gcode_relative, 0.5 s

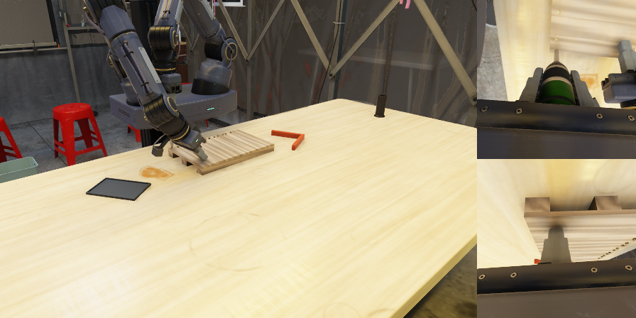R 447 -156 43, -7 61 -79, -99 -13 0, 0. L 298 -185 164, 0 0 -100, 100 3 0, 38. Base. Camera 1322 -703 477, -72 57 -40, 62 78 0

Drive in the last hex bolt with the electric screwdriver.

T1 G91 G1 X0.0 Y0.0 Z0.0 A0.0 B0.0 C0.0 S0.1
T2 G91 G1 X-1.0 Y-0.4 Z-12.4 A0.0 B0.0 C0.0 S27.7
